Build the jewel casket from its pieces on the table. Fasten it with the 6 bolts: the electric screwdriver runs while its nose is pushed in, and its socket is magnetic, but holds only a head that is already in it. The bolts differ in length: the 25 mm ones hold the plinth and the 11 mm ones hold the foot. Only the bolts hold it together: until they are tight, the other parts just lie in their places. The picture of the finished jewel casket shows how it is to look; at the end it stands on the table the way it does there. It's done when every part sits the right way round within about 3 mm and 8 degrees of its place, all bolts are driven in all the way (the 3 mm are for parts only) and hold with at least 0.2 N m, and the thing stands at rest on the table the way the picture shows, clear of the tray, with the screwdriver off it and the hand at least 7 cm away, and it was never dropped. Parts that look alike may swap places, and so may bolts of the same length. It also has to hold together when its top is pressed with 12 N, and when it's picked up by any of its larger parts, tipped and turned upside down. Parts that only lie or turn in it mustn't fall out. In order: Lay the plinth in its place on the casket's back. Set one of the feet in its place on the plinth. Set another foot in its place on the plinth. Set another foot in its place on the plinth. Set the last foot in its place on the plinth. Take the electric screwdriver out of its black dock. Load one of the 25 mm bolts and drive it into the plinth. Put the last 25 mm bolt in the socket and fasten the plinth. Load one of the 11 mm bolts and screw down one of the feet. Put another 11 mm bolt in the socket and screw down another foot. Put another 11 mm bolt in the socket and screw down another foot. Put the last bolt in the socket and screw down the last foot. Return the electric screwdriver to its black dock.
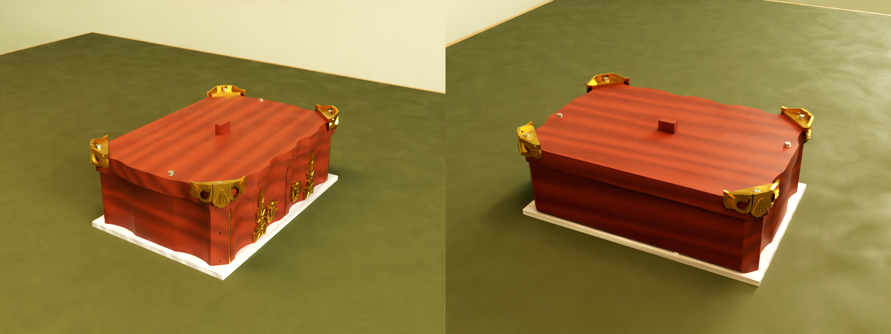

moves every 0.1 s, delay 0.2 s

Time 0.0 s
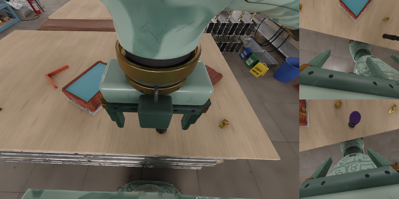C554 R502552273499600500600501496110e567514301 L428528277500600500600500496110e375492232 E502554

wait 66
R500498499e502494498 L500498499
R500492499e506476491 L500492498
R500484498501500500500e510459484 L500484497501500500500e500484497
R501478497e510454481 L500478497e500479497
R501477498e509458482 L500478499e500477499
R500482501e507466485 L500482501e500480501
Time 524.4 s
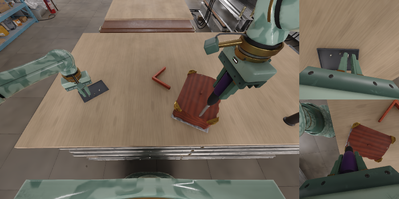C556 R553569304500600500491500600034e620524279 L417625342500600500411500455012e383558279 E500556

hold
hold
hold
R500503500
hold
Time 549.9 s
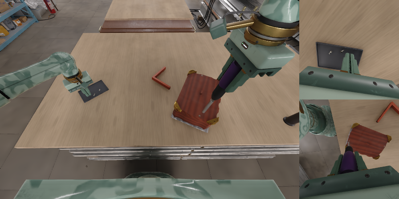C556 R553560304501600499491501600034e619514277 L418625345503600505417505445002e382558278 E500556

R498498501500501500500 L534465500520517492500
R491497509500504500500 L540477500521517494500
R482496518500507500500 L546488500522516496500
R473497526501509500500 L549494502522514497500
R467496531501511500500 L550497502523513497500
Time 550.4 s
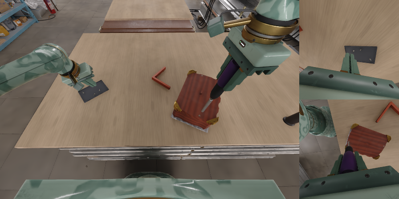C556 R551560306501600499494501600034e617513279 L434609346518592534407528475002e377557272 E500556

R465495532500512500500 L552498500524513498500
R465493532501512500500 L553497497524513499500
R467493532501512501500 L552496496524512499500
R469493533501512501500 L549495496524512500500
R469493534501512500500 L550496497525511501500
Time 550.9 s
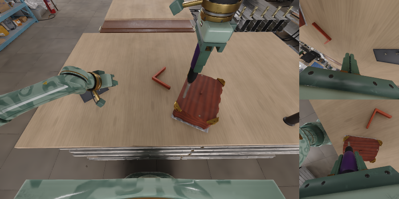C556 R532558324502600498517501599034e594508295 L465606346536567565407532518002e384572272 E500556

R468494534502512500500 L549497498525509501500
R467493532502512501500 L549499498526507502500
R468493529501512501500 L547501499526506503500
R471497526501511500500 L541502504524505503500
R476503522501509500500 L534503509520504502500
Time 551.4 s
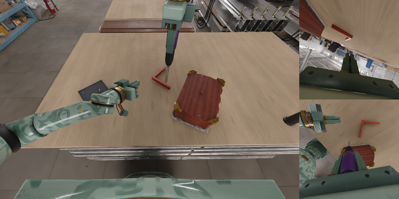C556 R514555342501600499539501592034e570506302 L492604345547533582412514545002e401590271 E500556

R485507514501506500500 L522504511512502501500
R494509506501504500500 L512503511
R499506501 L506501508501500501500
R500503500 L503501505
R499501500 L502501503
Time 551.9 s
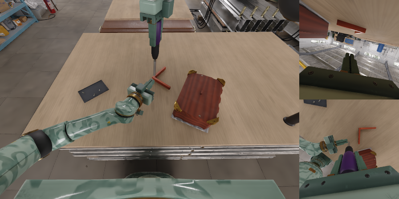C556 R506558351501600499550500586034e559509303 L505606350550514585414500551002e411595272 E500556

R499501499 L502500502
hold
hold
hold
R500498500
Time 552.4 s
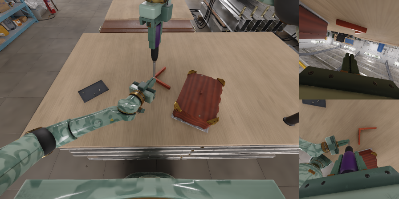C556 R505559351501600499550500586034e559510304 L506606352550514585414499551002e413595273 E500556

hold
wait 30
R500499499
R499500499500501501500
R499501500
R500502500
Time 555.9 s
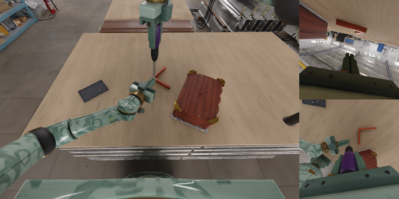C556 R505560351501600499551500586034e559510304 L506606352550514585414499551002e413595273 E500556

R500502500
R500502499
R500501499
R501501500
R501501500
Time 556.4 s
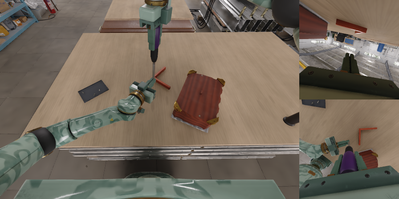C556 R505561351500600499551501586034e559511304 L506606352550514585414499551002e413595273 E500556

R500500499
R500500499
R499501499
R499502499
R500503499 L501497500501500499500
R500504499
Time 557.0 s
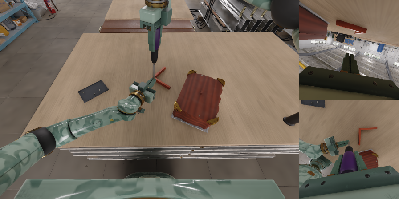C556 R505562351500600499551501586034e559512304 L506606352550515585414499551002e413595273 E500556

R501504499
R500504499
hold
hold
hold
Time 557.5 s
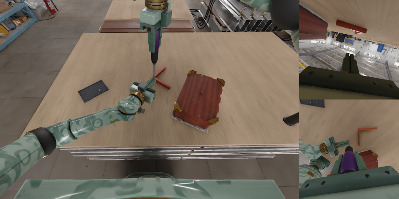C556 R505563352501600500551500586034e560513305 L506606352550514585414500551002e413595273 E500556

L500497499504500498500
L500497500507500496500
L501497500508500495504
L501497500509500495500
L501497500507500497500
